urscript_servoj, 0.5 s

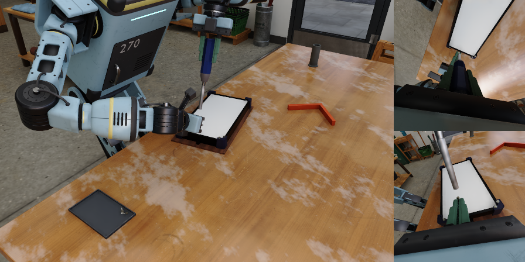R joints 88 53 -79 101 -49 53 -78, 455 -117 84, -16 86 -48, 99 17 -2, 2. L joints 126 17 -80 103 98 -81 20, 445 -44 267, 6 -33 -94, 92 37 -7, 30. Torso joints 383. Base. Camera 1008 -854 645, -50 67 -55, 80 60 0
servoj([1.5373, 0.9240, -1.3712, 1.7582, -0.8591, 0.9193, -1.3650]) # right
rq_move(251) # right
servoj([2.2058, 0.3027, -1.3936, 1.8048, 1.7026, -1.4212, 0.3528]) # left
rq_move(186) # left
set_torso([0.383])
set_base([0.000, 0.000, 0.0000])

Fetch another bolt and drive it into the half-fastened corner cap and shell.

servoj([1.5358, 0.9133, -1.3634, 1.7726, -0.8652, 0.9030, -1.3685]) # right
rq_move(255) # right
servoj([2.2065, 0.3037, -1.3921, 1.8057, 1.7036, -1.4213, 0.3532]) # left
rq_move(255) # left
